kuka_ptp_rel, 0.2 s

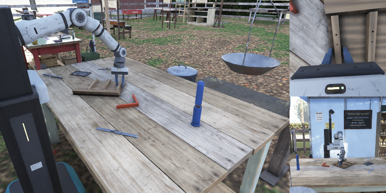R joints 82 71 65 -10 55 147, 113 -631 30, -18 17 -97, 68 74 0, 32. Torso joints 585. Base. Camera -1060 9 578, 73 -53 -44, -59 -81 0

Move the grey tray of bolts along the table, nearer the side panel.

PTP_REL {A1 -0.06, A2 -0.61, A3 0.55, A4 0.02, A5 0.07, A6 0.04}
